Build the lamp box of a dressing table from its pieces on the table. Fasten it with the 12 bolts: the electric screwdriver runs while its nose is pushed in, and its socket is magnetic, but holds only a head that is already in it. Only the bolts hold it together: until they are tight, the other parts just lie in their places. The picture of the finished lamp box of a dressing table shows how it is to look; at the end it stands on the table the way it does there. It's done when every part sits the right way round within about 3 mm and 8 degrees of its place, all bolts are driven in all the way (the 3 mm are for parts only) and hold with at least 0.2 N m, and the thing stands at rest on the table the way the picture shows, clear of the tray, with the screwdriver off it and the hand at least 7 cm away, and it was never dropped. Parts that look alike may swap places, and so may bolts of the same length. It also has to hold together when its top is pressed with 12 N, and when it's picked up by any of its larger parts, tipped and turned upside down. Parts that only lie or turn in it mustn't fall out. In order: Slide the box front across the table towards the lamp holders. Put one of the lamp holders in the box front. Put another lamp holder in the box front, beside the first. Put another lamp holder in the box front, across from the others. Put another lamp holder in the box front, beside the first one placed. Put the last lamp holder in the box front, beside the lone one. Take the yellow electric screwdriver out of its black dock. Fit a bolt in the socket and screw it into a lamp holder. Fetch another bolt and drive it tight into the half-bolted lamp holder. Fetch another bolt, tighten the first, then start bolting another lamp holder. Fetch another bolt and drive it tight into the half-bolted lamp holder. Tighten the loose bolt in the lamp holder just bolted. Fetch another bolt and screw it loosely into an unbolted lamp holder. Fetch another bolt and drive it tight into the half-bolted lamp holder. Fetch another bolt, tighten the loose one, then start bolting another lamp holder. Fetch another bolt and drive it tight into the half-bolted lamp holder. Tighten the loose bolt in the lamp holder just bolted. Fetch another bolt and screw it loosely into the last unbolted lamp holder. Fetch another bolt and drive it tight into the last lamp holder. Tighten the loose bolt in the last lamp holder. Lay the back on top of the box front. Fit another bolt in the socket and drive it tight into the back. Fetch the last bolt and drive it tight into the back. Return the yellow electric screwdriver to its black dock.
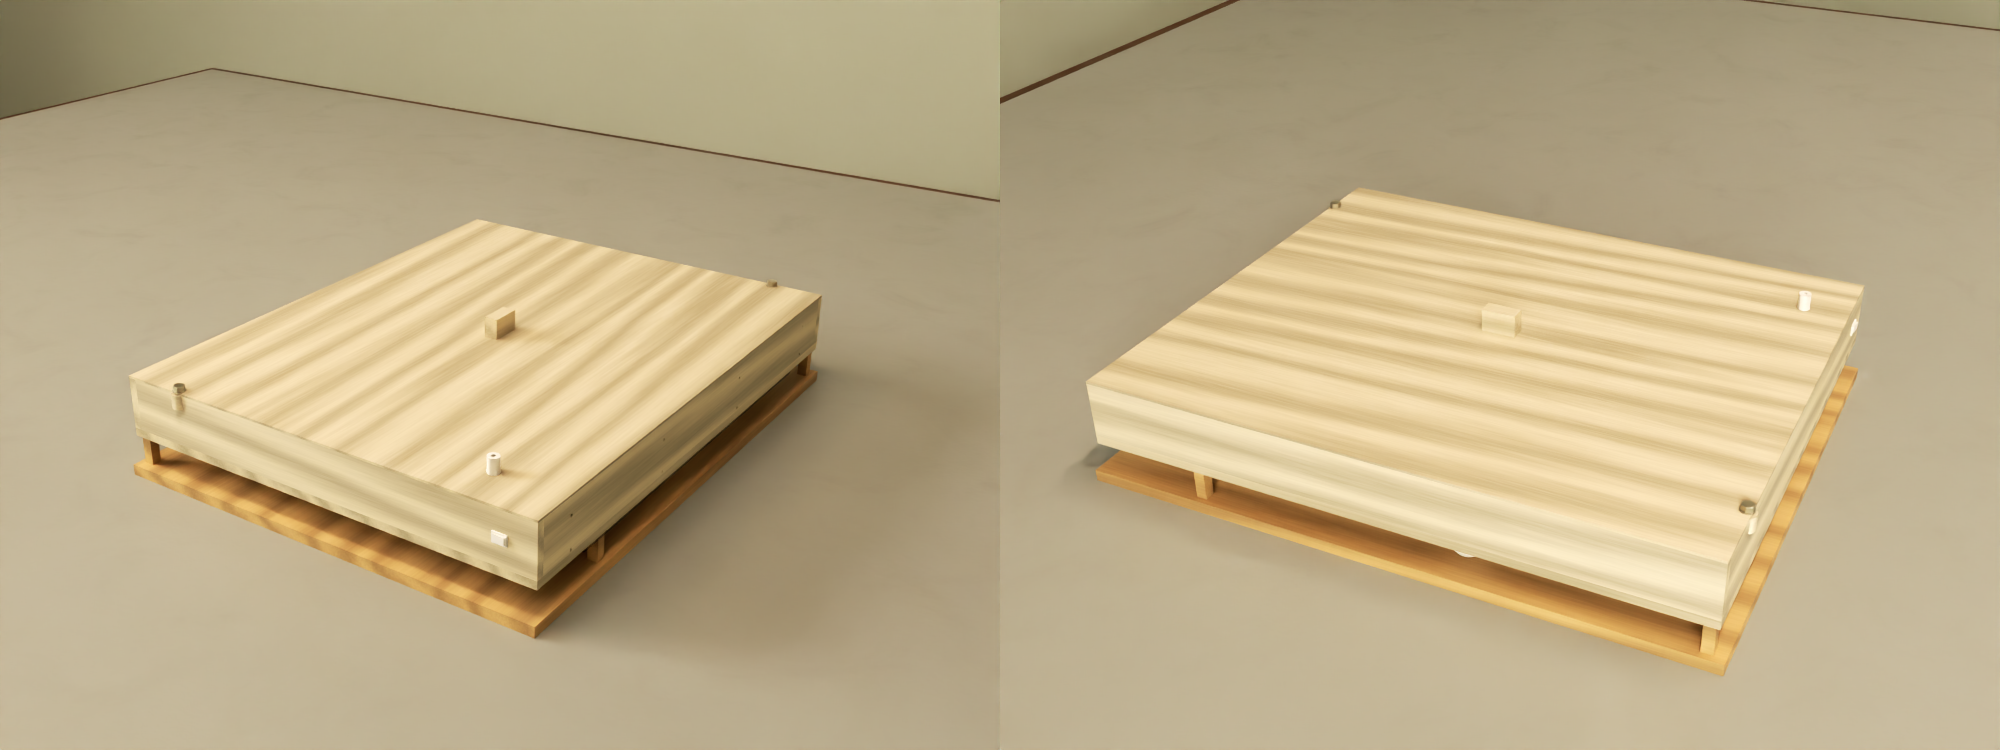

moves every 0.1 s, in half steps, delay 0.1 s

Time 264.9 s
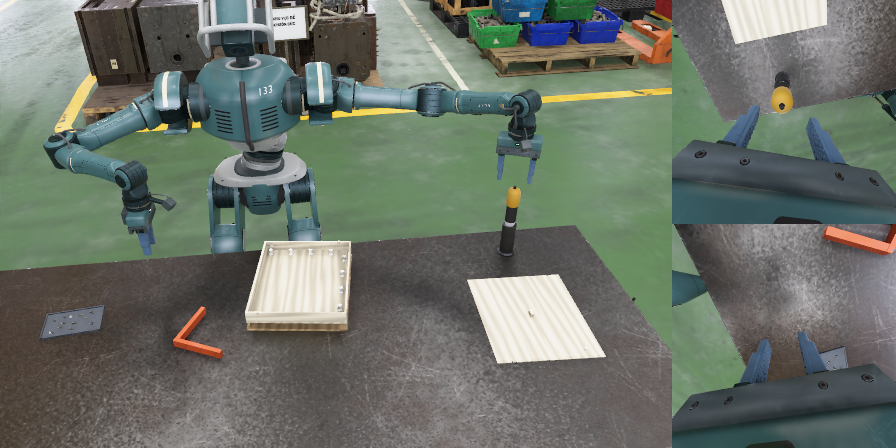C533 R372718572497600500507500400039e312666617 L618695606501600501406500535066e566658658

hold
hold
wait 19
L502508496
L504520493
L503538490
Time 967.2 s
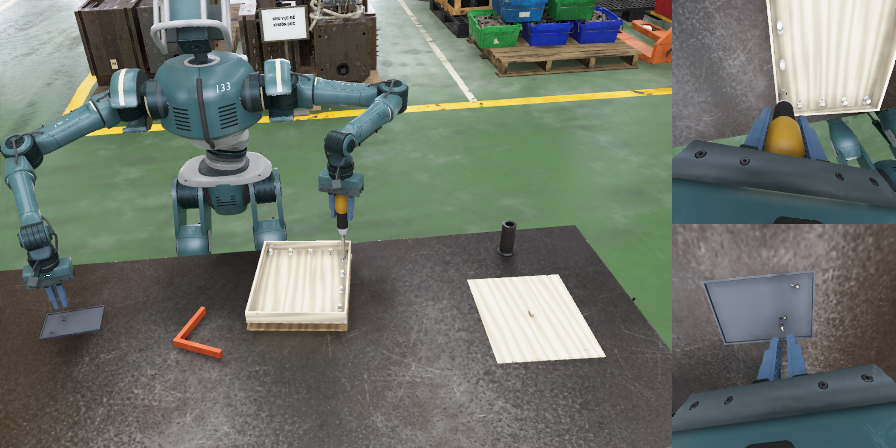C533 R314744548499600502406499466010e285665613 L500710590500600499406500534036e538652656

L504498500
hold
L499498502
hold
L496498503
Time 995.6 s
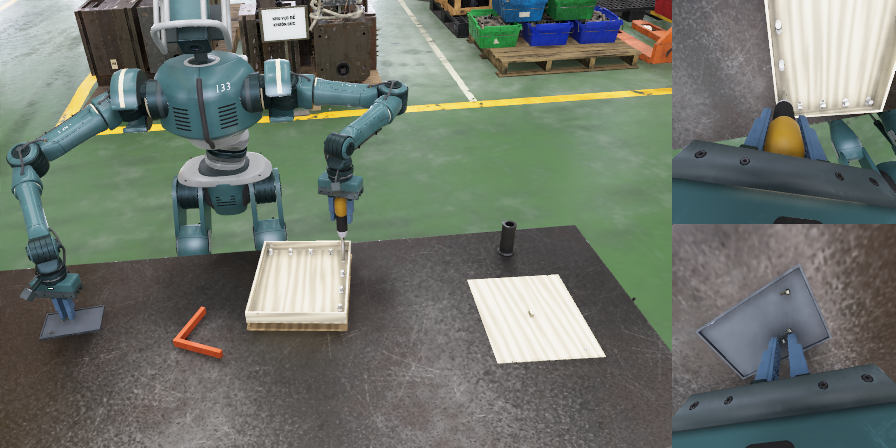C533 R317752546500600503400499509017e289670610 L500712590500600498406501535036e537653656

R500500504
R501502507
R501502507
hold
R499502502500500500490
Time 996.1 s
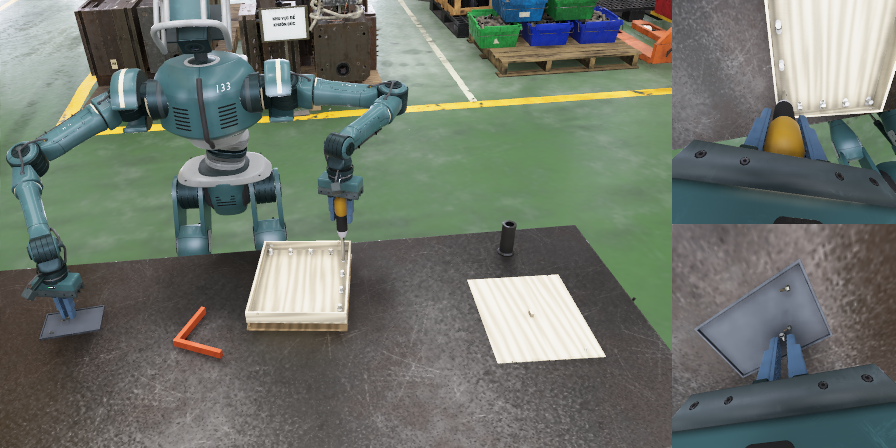C533 R317752547500600502400499509010e289669610 L500712590500600498406501535036e537653656

hold
hold
hold
hold
hold
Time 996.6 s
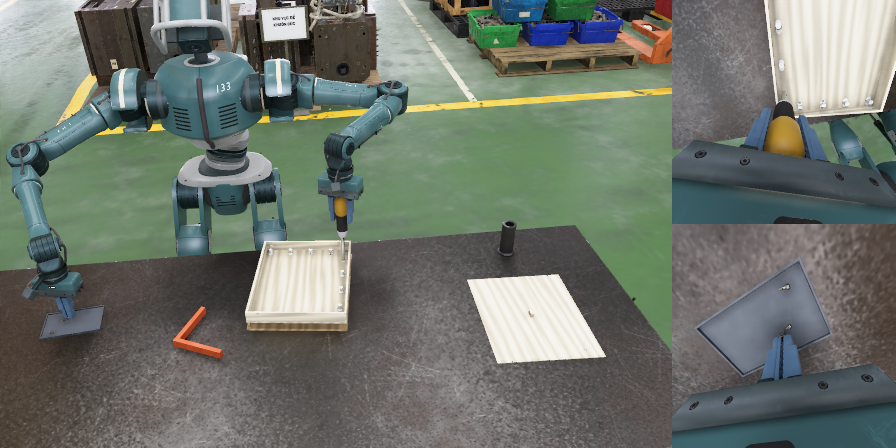C533 R318752547500600502400500509002e289669611 L500712590500600498406501535036e537653656

hold
hold
hold
hold
hold
hold
R500502500
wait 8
R500484500 L499500502502498501500
R498460499 L497500501502496501500
R499456497 L498498499502494501500
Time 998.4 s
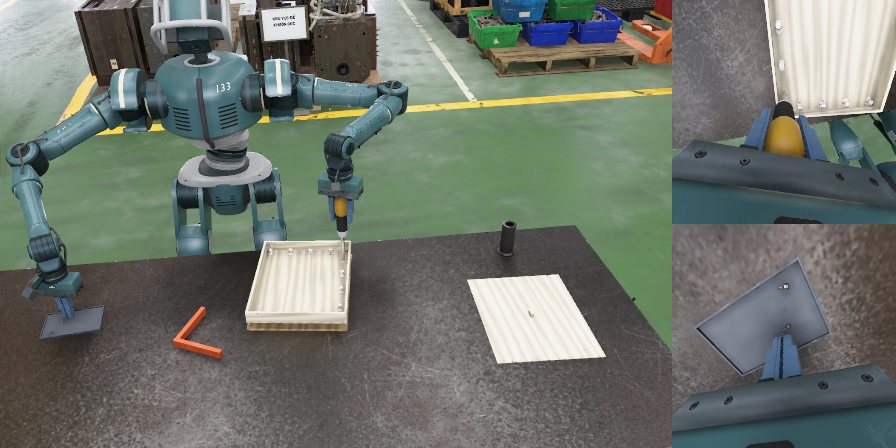C533 R317751547500600503400499509002e288669611 L500712590500600498406501534036e537653656

R500476500 L498498499502494501500
R501494498 L500496500
L499492502
L499490502
hold
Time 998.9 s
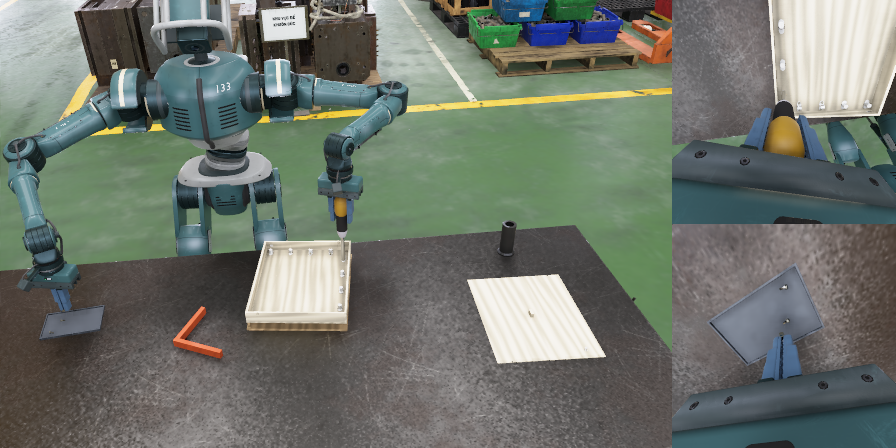C533 R317745547500600503400499509002e287667611 L500712590500600499405501531036e537653655

L500496500500498500500
hold
hold
hold
hold
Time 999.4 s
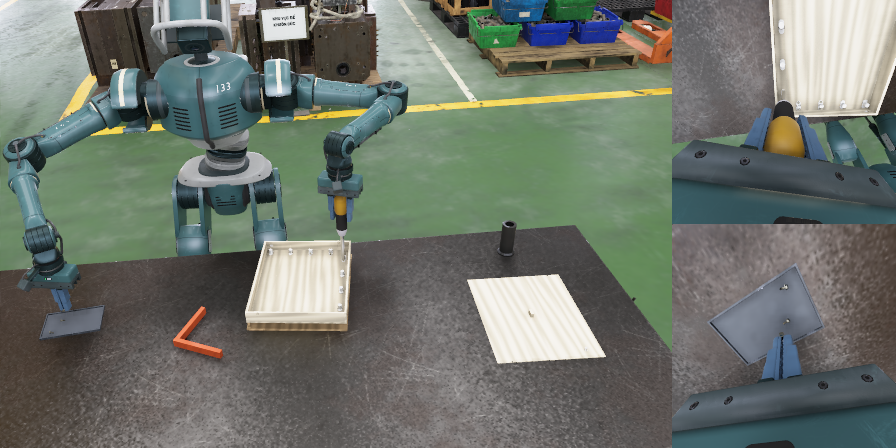C533 R317745547500600502400499509002e287667611 L500711590500600499405500530036e537653655

hold
hold
hold
hold
hold
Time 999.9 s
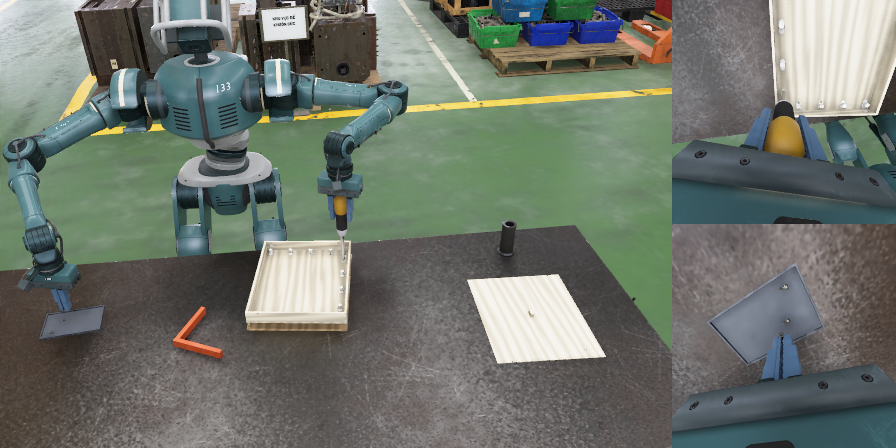C533 R317745547500600502400499509002e287667611 L500711590500600499405500530036e537653656

hold
hold
hold
hold
hold
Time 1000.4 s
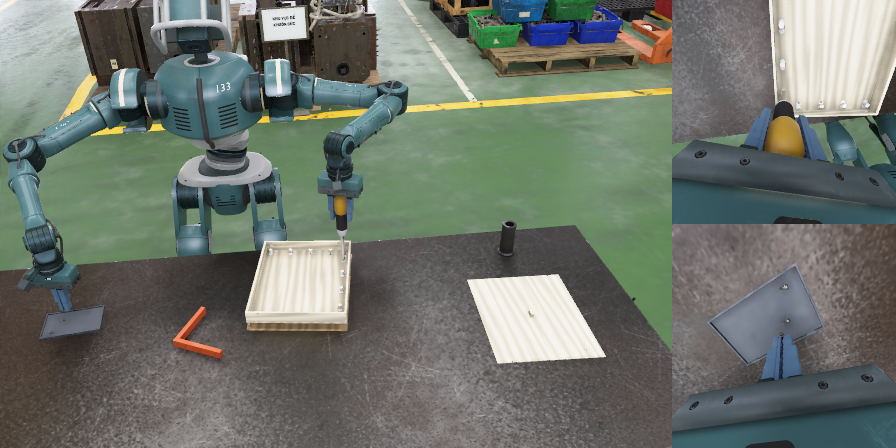C533 R317745547500600502400499509002e287667611 L500711590500600499405500530036e537653656

hold
hold
hold
hold
hold
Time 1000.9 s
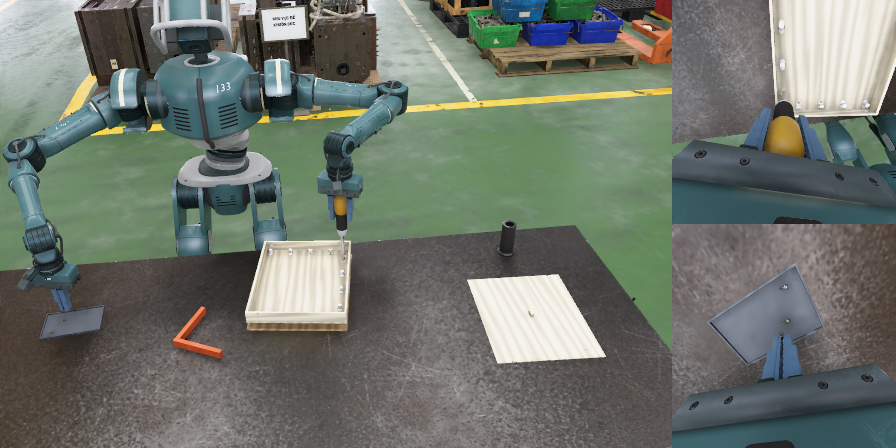C533 R317745547500600502400499509002e287667611 L500711590500600499405500530036e537653656

hold
hold
hold
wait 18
R508500502499496497500 L500492500
R519500503497490492500 L500482500
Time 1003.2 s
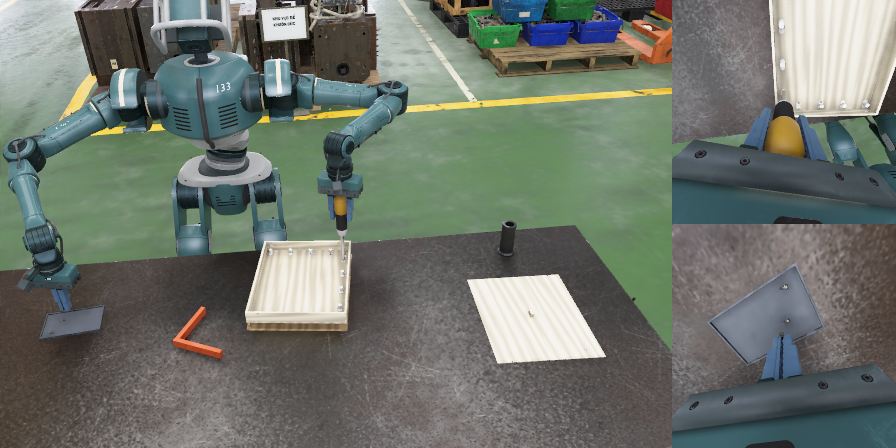C533 R317745547500600502400500509002e287667611 L500711590500600499405500530036e537653656

R538498504495480484500 L500464500
R560496506491470475500 L498442499
R571496510489464469500 L486436497
R575498512485464468500 L466442491
R575496512482464466500 L442460481500502500500
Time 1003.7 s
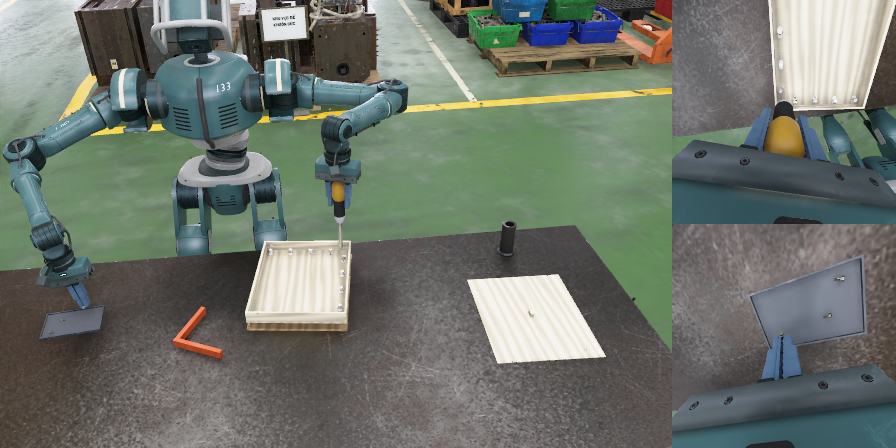C533 R331745549520598498403519484002e286668614 L497699589500600499405500530036e537652655

R573494511481462468500 L421480470
R571494507478464468500e497508510 L409494466e471508413
R571494507475466469500 L405500466
R572492508473466470500 L406502469500502500500
R577492513470468471500 L407500467
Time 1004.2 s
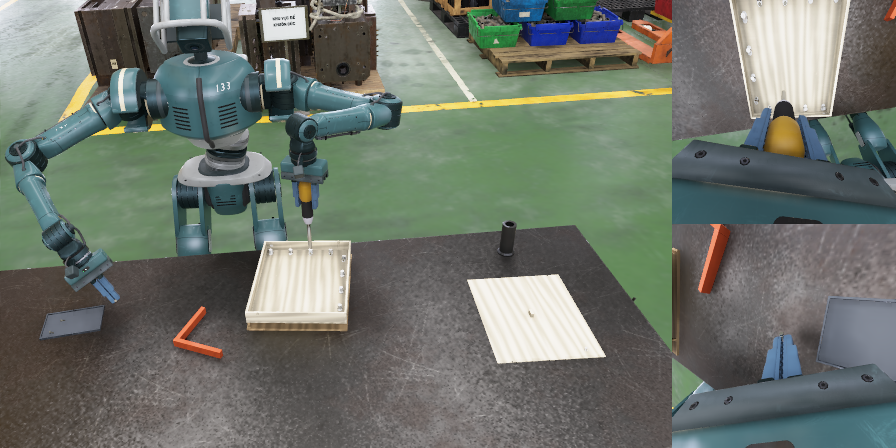C533 R351743552550586491424538448002e285671617 L475696581500600499405500531036e531654634

R579492514468470470500 L406498465
R577490513466470471500 L405496466
R573490511465472473500 L406496469499502502500e436498428
R573490511463474472500 L407496470
R575490512461476471500 L410494469
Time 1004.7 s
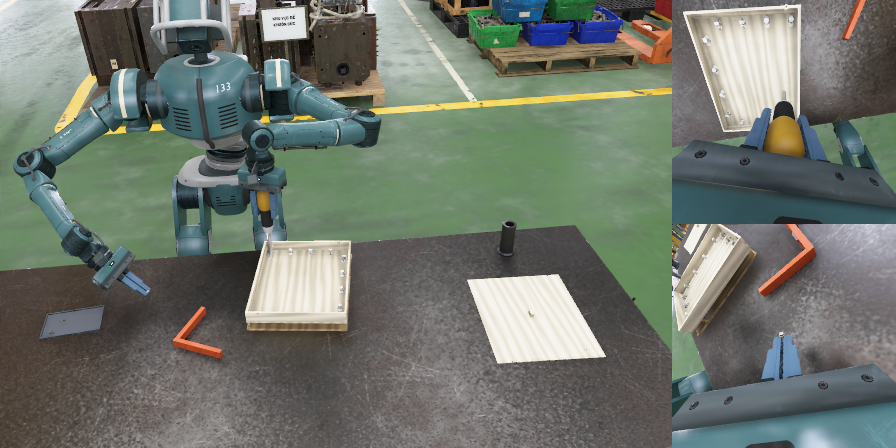C533 R371741555574565484453534418002e286679620 L450696572500600499405500533036e515656612

R575488512460480473500 L408494468500502500500
R574488514459482474500 L406496469
R570488514457482473500 L405498471
R561492509462486478500 L405498471
R556496504471492483500 L403500470497502501500
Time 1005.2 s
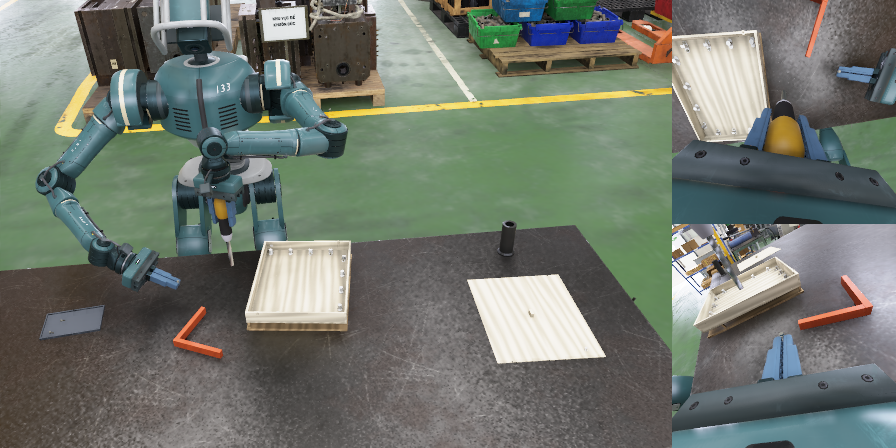C533 R391738559591537480475509404002e294696625 L424695564500600500406500533036e493655596

R550500499482496491500 L411506472
R541506494493498496500 L426510477
R531508493 L450510483
R521508495 L475510492
R511504497 L494508499
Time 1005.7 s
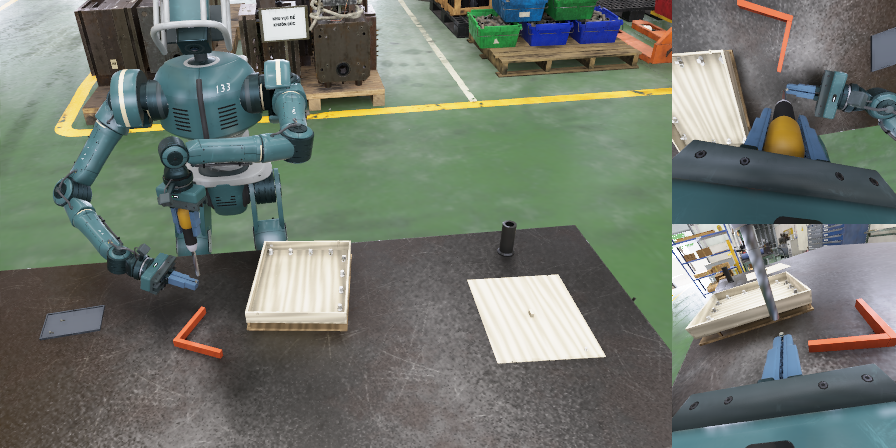C533 R402739558594529479478500402002e304705625 L405697557500600499406501534036e472654590

hold
L500500500
hold
L500498500
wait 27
L500500500
L501504498
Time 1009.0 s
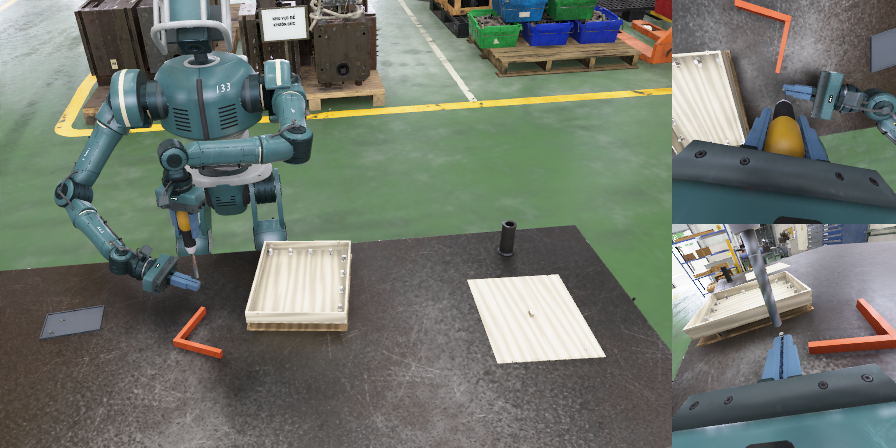C533 R403739558593529479478500402002e305705624 L404698557500600499406500534036e472655590

L501508498
L500508500
R500498500 L500508500
L500508500
L500508500
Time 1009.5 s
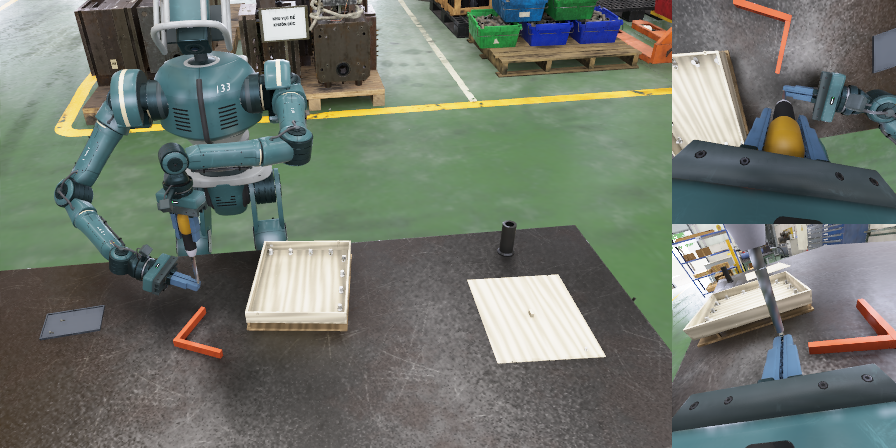C533 R403739558593529479478500402002e305705624 L404701557500600499406500534036e472656590

L500508500
L500508500
L500510500
R501496498498500499500
L500506500
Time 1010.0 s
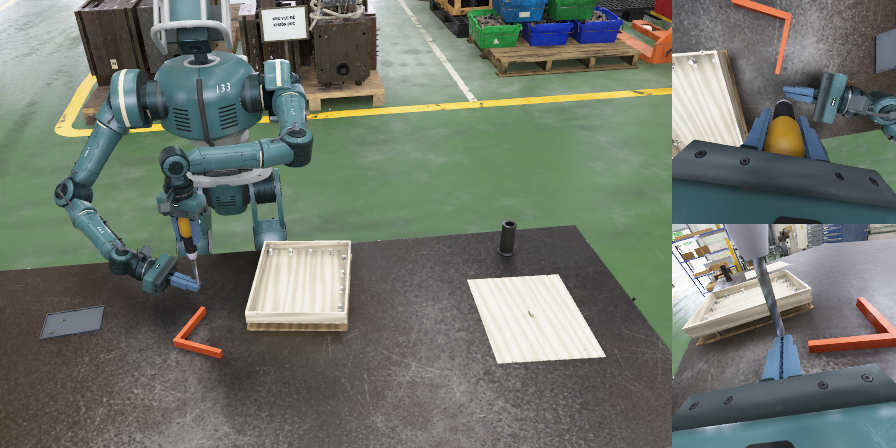C533 R403740558593530479478500402002e305705624 L404703557500600499406500534036e472657590

hold
R502494501 L499506502
L499508502
hold
hold
hold
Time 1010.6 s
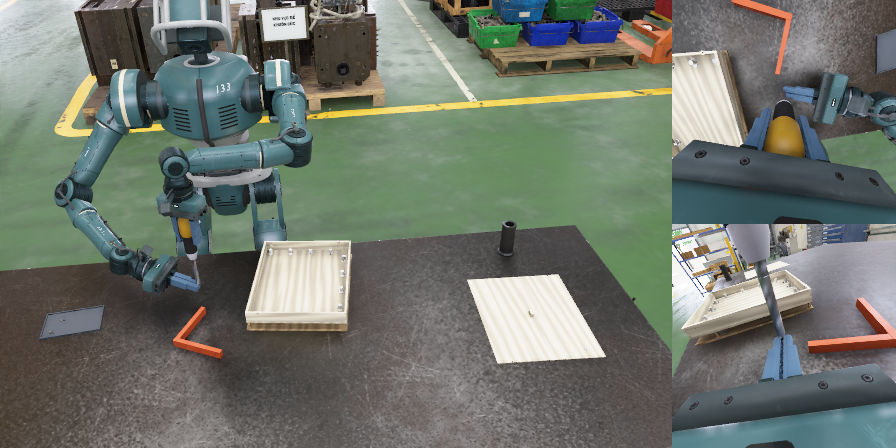C533 R403740558593530479478499402002e305705624 L404703557500600499406501534036e471657590

hold
hold
hold
Le503490499
hold
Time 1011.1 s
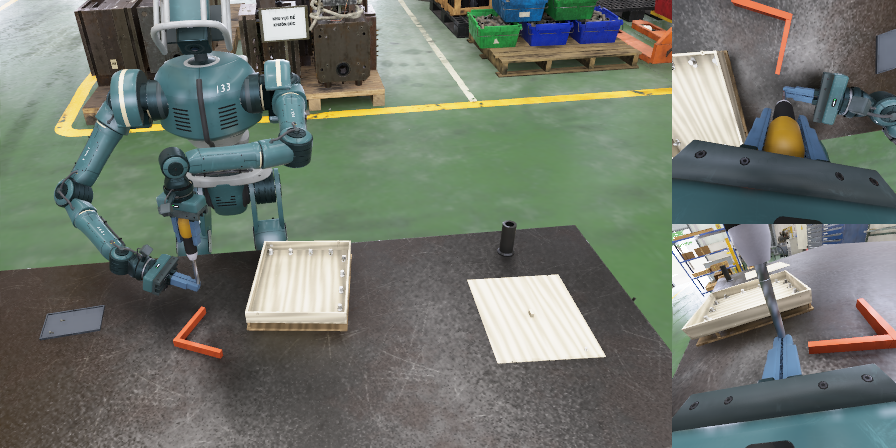C533 R403740558593529479478499402001e305705624 L404703557500600499406501534036e471657590

hold
hold
L500502500
L500500500
L500498500
L499498502
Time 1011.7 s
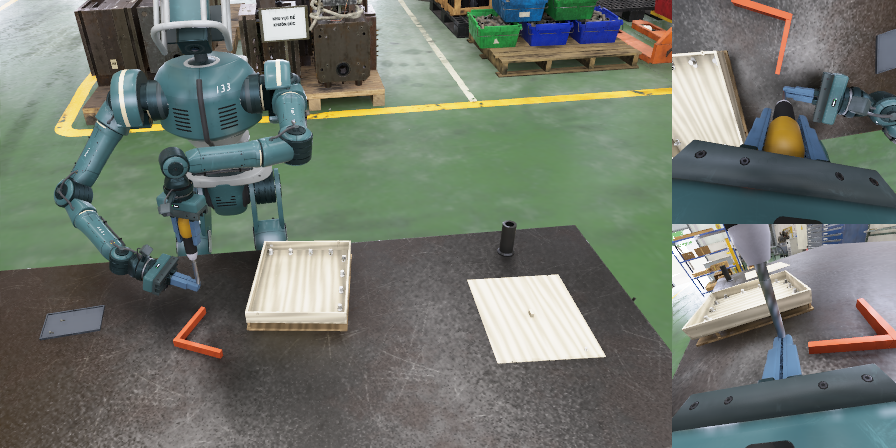C533 R403739558593529479478499402001e305705624 L404703557500600499406501534036e472656590

L499498502
hold
hold
hold
hold
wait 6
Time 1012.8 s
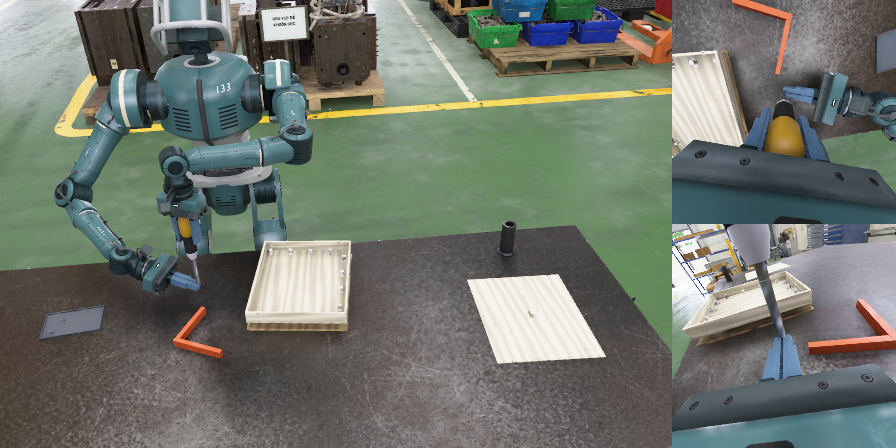C533 R403739558593529479478499402001e305705624 L404703557500600499406501534036e472655590

hold
hold
hold
hold
hold
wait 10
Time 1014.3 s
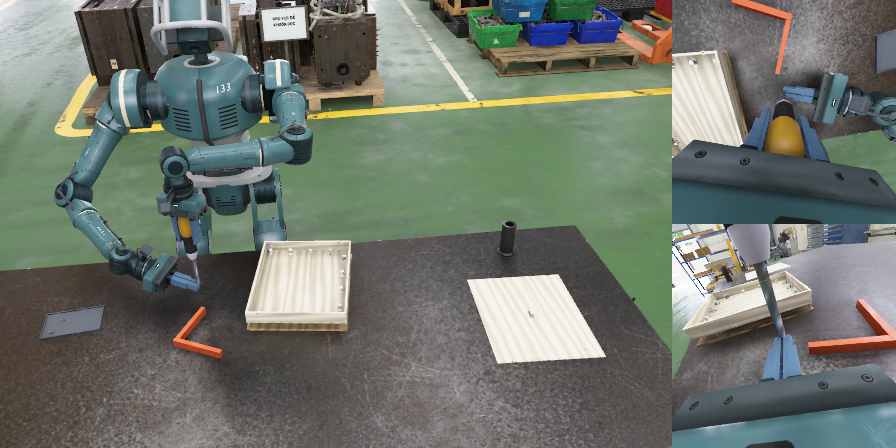C533 R403739558593529479478499402001e305705624 L404703557500600499406501534036e472655590

hold
hold
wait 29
R500498500500500500515
R500500500500500500508
hold
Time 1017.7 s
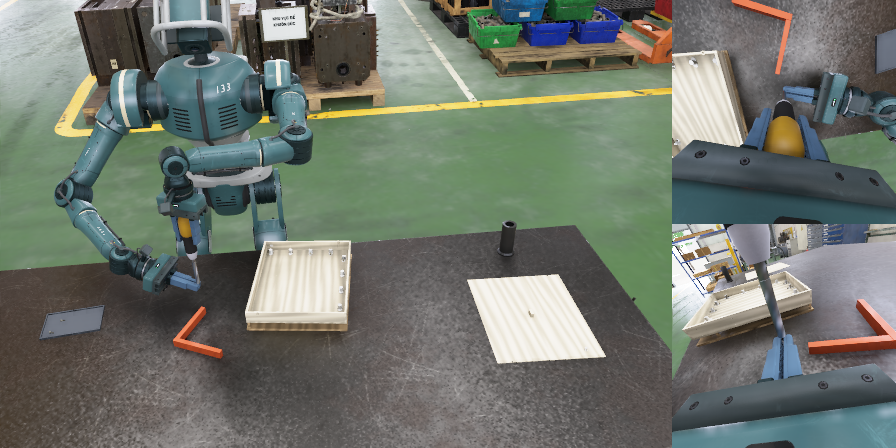C533 R403739558593529479478499402007e305705624 L404703557500600499406501534036e472655590

hold
hold
hold
hold
hold
L500494500
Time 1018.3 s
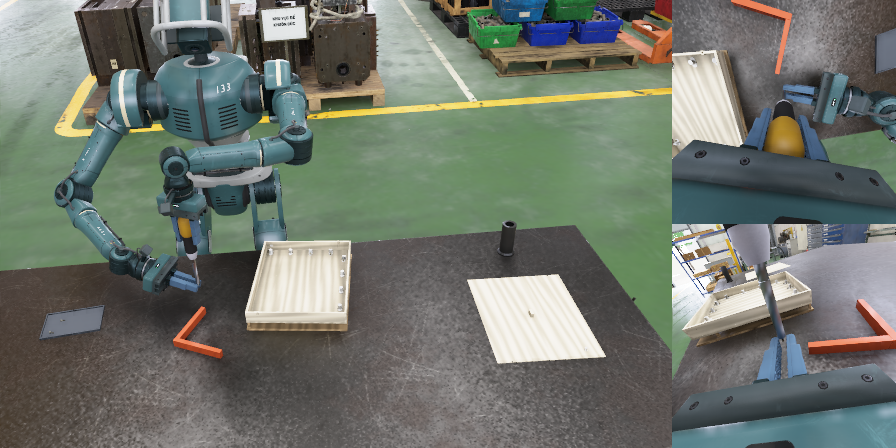C533 R403739558593529479478499402010e305705624 L404703557500600499406500534036e472656590

R492496503 L504486502
R477492506 L507478504
R465478507 L528476512
R461456505500500500514 L553480523
R470440498509502505500e455444486 L575488530
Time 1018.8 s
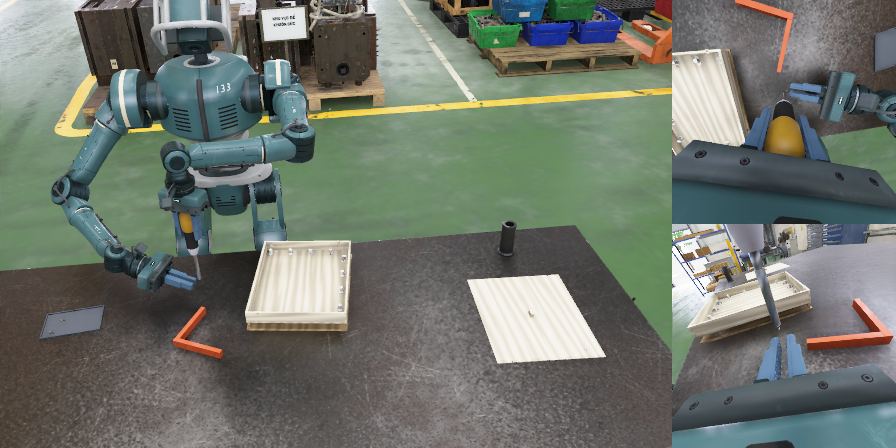C533 R399737559593529479478499402010e301703626 L407700558500600499406500534036e475654590

R482436486522506514500 L587496532
R491446475535510523500 L587500532
R491464466543516529500 L577500529
R488474462546520533500 L569500527
R484476460549526537500 L573500529
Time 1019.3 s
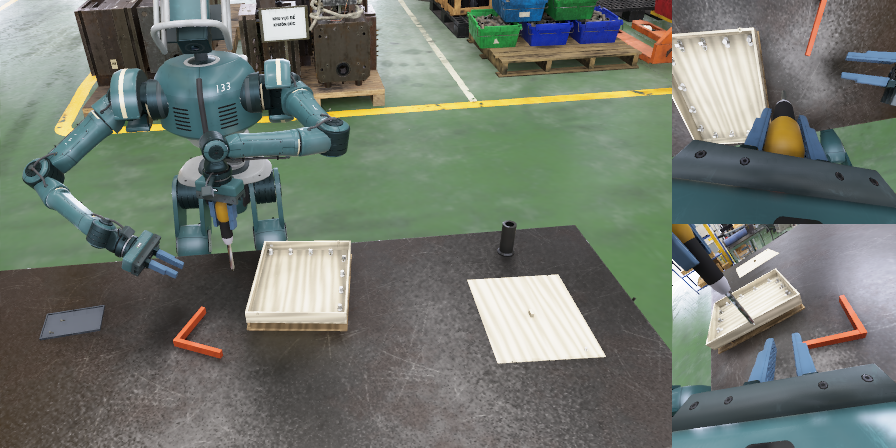C533 R394723554586548481470518406024e292682614 L428698567500600498406500534036e496654598

R481474454551534540500 L581498531
R482470448551540545500 L587498532
R480468442553548550500 L592498532
R478464439548556554500 L593498533
R477460441542560558500 L591500534
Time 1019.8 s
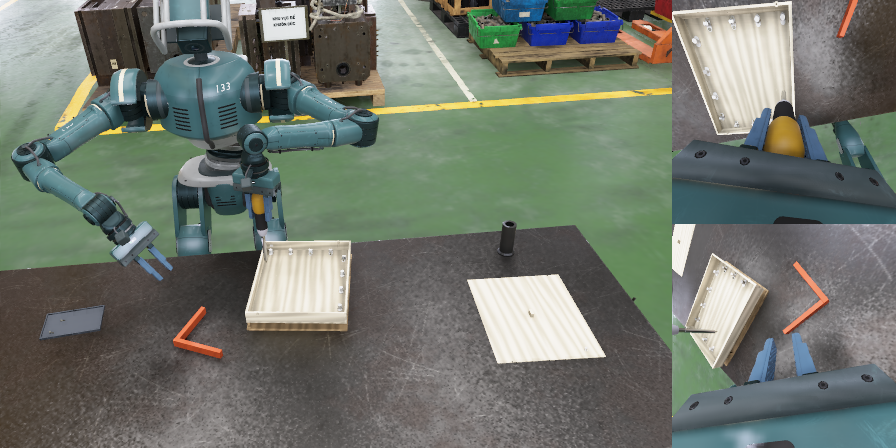C533 R389715541554584489431536437024e302662596 L451698575500600499406500534036e516655612

R478460443536560557500 L590502535
R478464450527556552500 L592500536
R484470462516546542500 L595498538
R492482480509528527500 L596496541
R497494492504514513500 L597498539
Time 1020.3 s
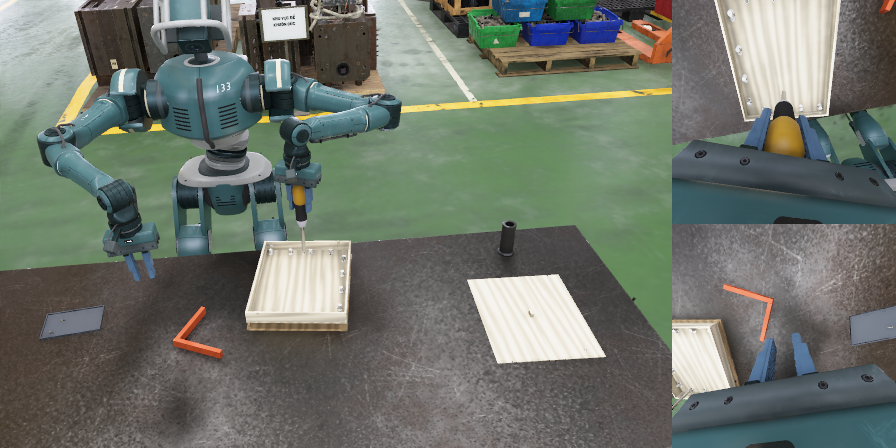C533 R383705526505600501401505489024e330647582 L476699585500600499406500534036e532654635

L594500535
L584506530
L560516522
L537522515
L515520506
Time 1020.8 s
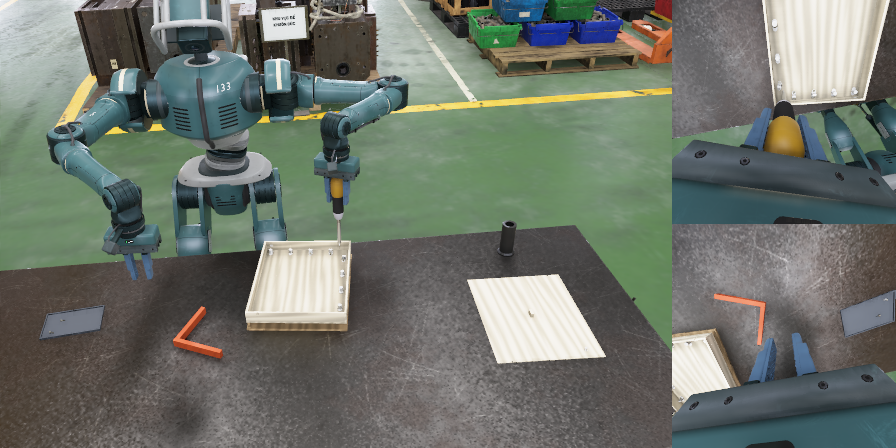C533 R383705525499600503400499496024e334646581 L499701594499600499406500534036e538650659

L504514502
L500506500
hold
hold
hold
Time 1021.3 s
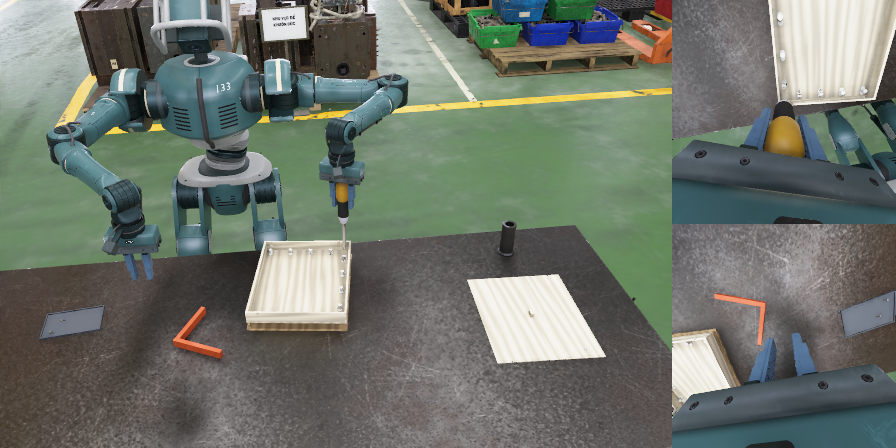C533 R383705525499600503400499495024e334646581 L501704595500600499406500534036e538650661

hold
hold
hold
hold
hold
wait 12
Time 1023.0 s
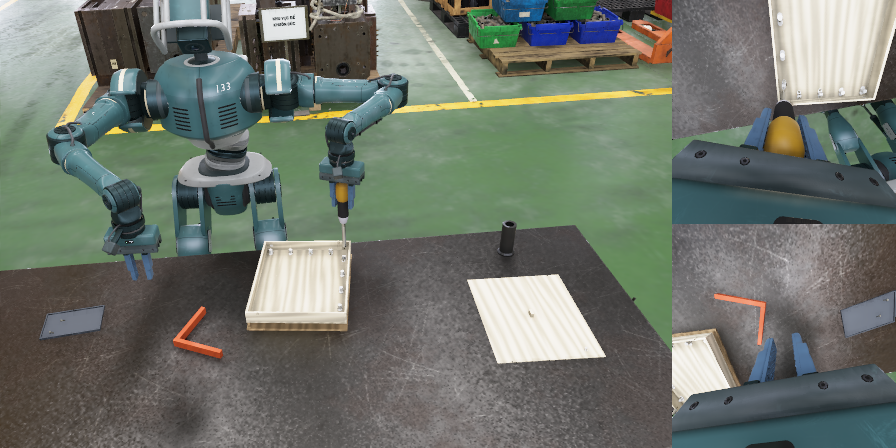C533 R383705525499600503400499495024e334646581 L501704595500600499406500534036e538650661

hold
L499502497
L499504497
L499508497
L499508497
L498508499
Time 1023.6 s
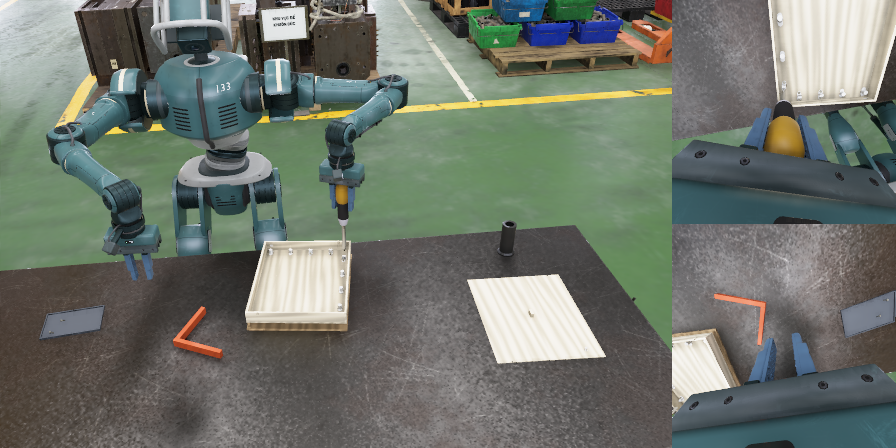C533 R383705525499600503400499495024e334646581 L501706594500600499406500534036e538651660

L499508502
L499508502
L500508500
L500508500
L500508500
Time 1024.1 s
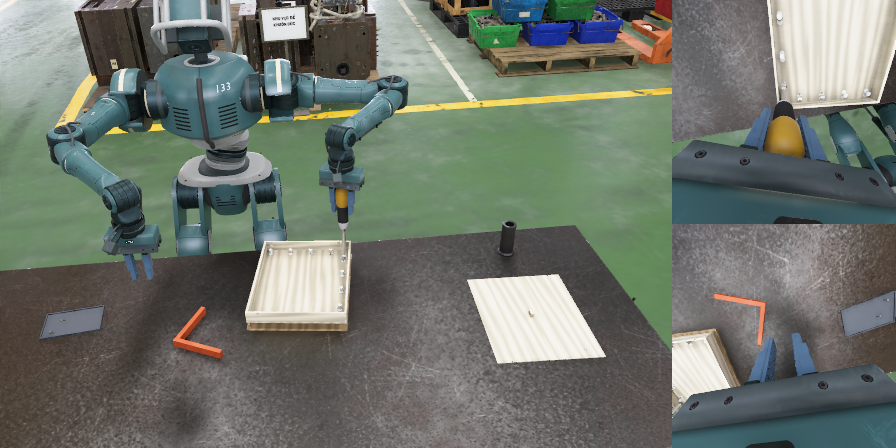C533 R383705525499600503400499495024e334646581 L501709594500600499406500534036e538651660

L498506499
L496504498
L499502497
L503500499
hold
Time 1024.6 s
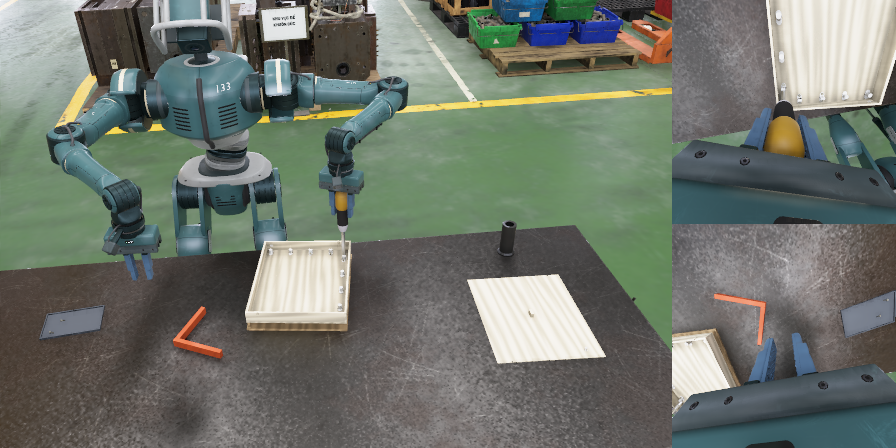C533 R383705525499600503400499495024e334646581 L500710594500600499406500534036e538652660

L504500502
L501500503
hold
L497498501
hold
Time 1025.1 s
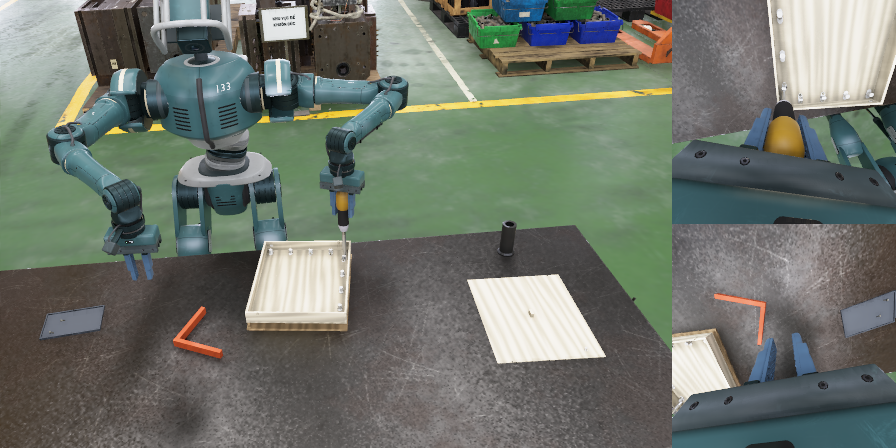C533 R383705525499600503400499495024e334646581 L501711594500600499406500534036e538651660

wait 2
L501498498
hold
L501498498
L502498501
hold
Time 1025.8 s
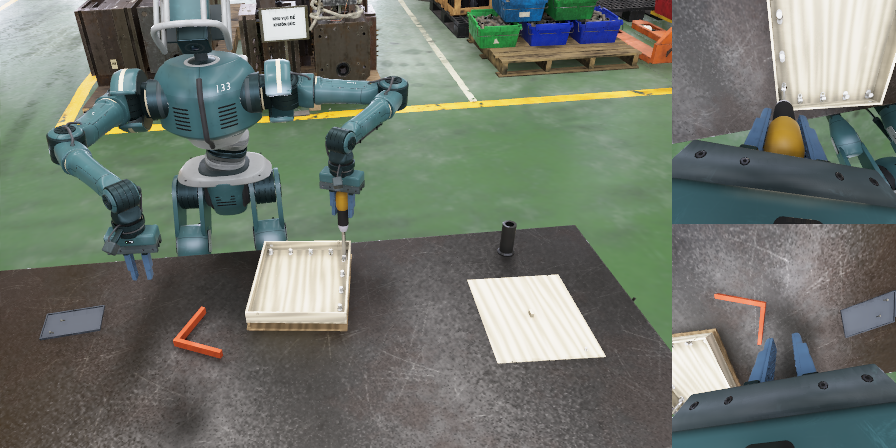C533 R383705525499600503400499495024e334646581 L501711594500600499406500534036e538652660

L498500504
hold
L497498501
L498498499
hold
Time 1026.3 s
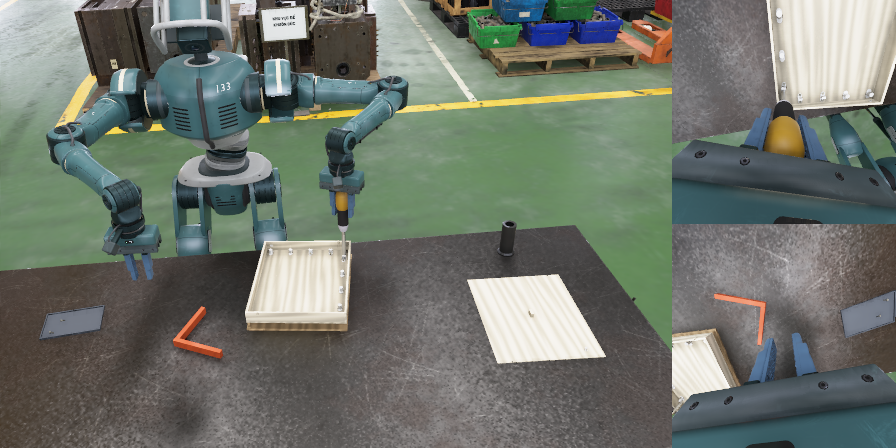C533 R383705525499600503400499495024e334646581 L500711594500600499406500534036e538651660

hold
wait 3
L497498501
hold
L497500501
L500502500
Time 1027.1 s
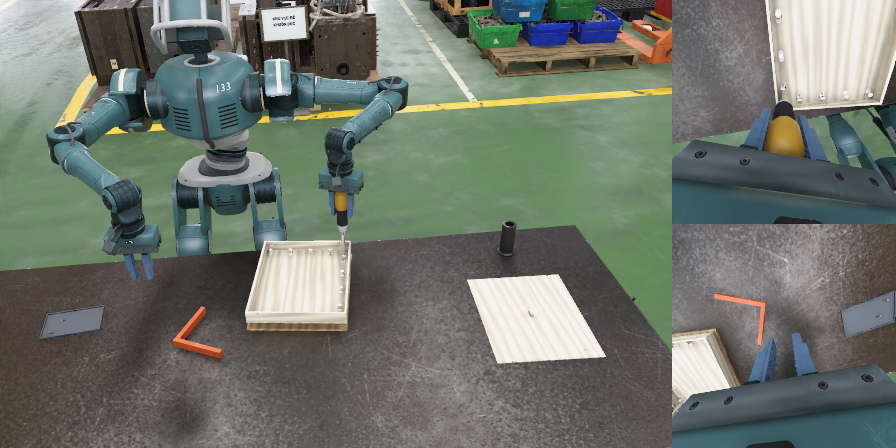C533 R383705525499600503400499495024e334646581 L500711594500600499406500534036e538652660

L500504500
hold
L500506500
L500498500
hold
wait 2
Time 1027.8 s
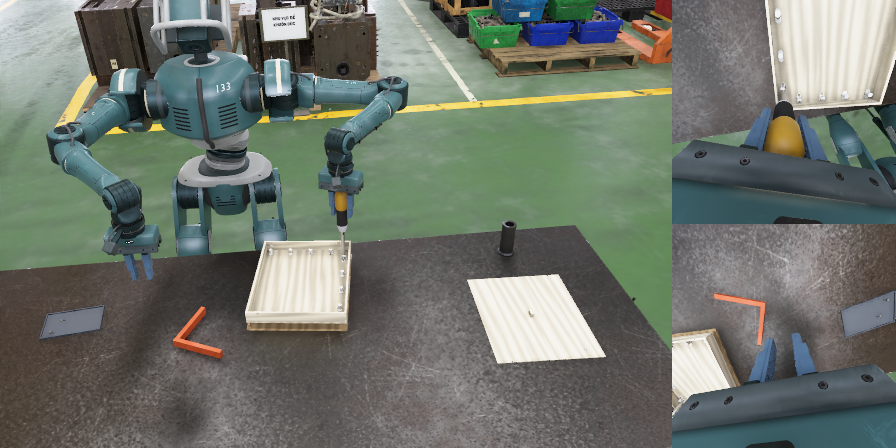C533 R383705525499600503400499495024e334646581 L500711594500600499406500534036e538652660

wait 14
L500496500
hold
hold
hold
hold
L503498499
L504500497
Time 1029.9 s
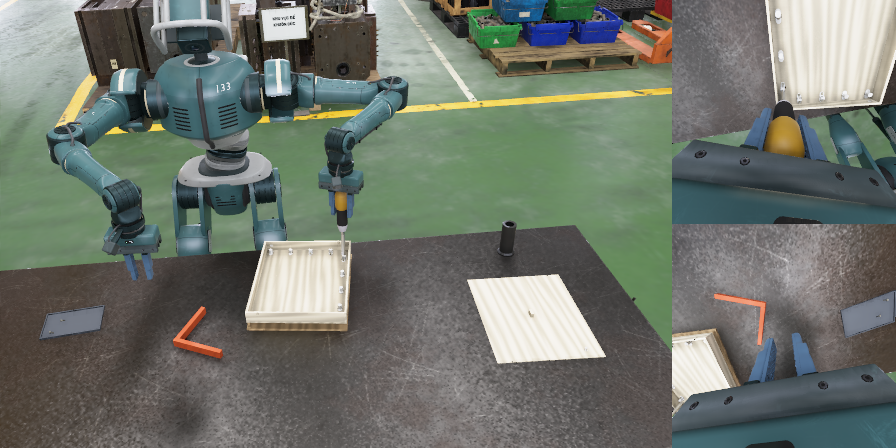C533 R383705525499600503400499495024e334646581 L500711594500600499406500534036e538652660

hold
L503498499
L502498501
hold
L497500501
L495500502
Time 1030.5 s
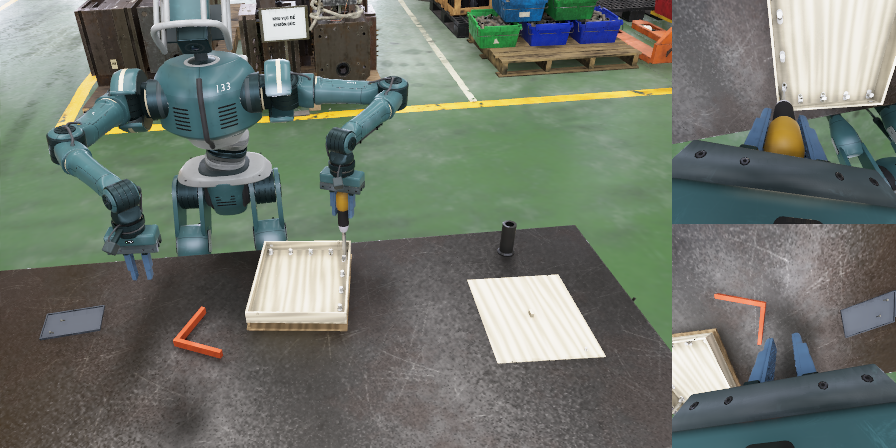C533 R383705525499600503400499495024e334646581 L501711594500600499406500534036e538652660

hold
L498498499
hold
L501498498
L503498499
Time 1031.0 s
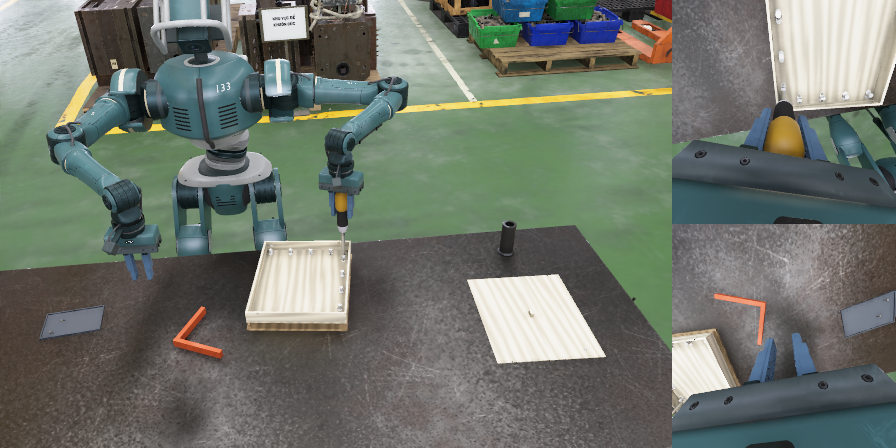C533 R383705525499600503400499495024e334646581 L500711594500600499406500534036e538652660

L503498499
L504498500
L502498501
hold
L497498501
